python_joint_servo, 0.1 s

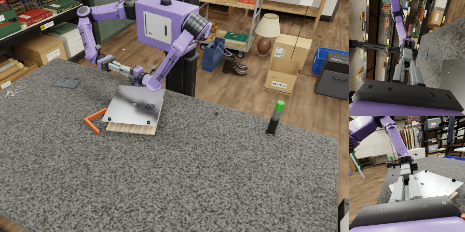R joints 79 57 76 113 23 -41 67, 432 -11 195, 0 100 -1, 100 0 1, 16. L joints 123 25 19 114 94 -75 -51, 431 14 195, 1 -100 0, 0 0 -100, 15. Torso joints 700. Base. Camera 1252 941 919, -62 -45 -65, -60 80 1
right.servo_j([1.380, 0.996, 1.323, 1.972, 0.407, -0.720, 1.169])
right.gripper.move(0.016)
left.servo_j([2.145, 0.438, 0.332, 1.981, 1.637, -1.314, -0.896])
left.gripper.move(0.015)
torso.move(0.700)
base.move(0.000, 0.000, 0.000)

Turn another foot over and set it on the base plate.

right.servo_j([1.379, 0.996, 1.325, 1.971, 0.409, -0.721, 1.167])
right.gripper.move(0.011)
left.gripper.move(0.030)
